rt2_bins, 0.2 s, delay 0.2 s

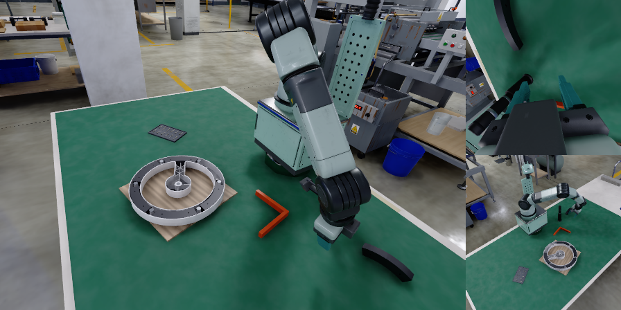R 214 380 109, -39 -8 -92, 90 19 -40, 60. Camera 659 572 616, -45 -68 -58, -85 52 6

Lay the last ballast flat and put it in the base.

0 105 153 125 125 134 130 80
